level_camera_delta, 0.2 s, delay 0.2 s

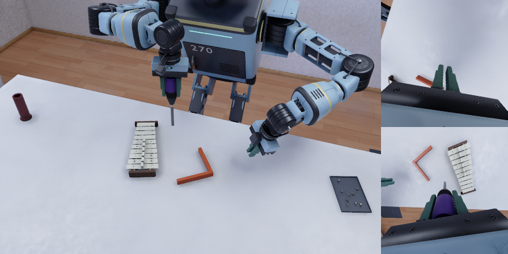R -64 697 954, 0 100 -4, -100 0 7, 38. L 217 902 879, -31 93 20, 31 30 -90, 8. Base. Camera 965, 0 67 75, 100 0 0

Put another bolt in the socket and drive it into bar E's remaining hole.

R500499500500500500464 L589502463479554500501
